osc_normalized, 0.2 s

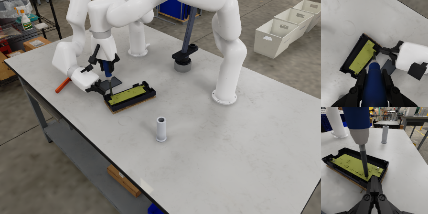R 513 -90 66, -24 91 -34, 97 26 0, 0. L 481 -50 207, -1 -1 -100, 40 -91 1, 34. Camera 1011 800 818, -54 -52 -66, -70 72 0

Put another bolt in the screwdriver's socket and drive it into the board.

[0.000, 0.000, 0.000, 0.000, 0.000, 0.000, 1.00, 0.005, 0.004, -0.019, 0.000, 0.000, 0.000, 1.00]
